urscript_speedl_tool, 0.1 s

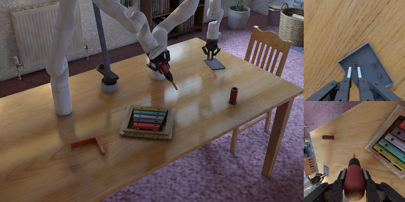R 74 851 1602, 44 87 23, -76 50 -41, 35. L 420 1082 2205, 0 100 0, 95 0 -30, 12. Camera 1126, 1 55 84, 100 -2 0

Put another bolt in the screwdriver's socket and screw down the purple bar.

speedl(in_tool([0.000, 0.000, 0.000, 0.00, 0.00, 0.00]), a=5) # right
rq_move(255) # right
speedl(in_tool([0.000, 0.000, 0.000, 0.00, 0.00, 0.00]), a=5) # left
rq_move(220) # left
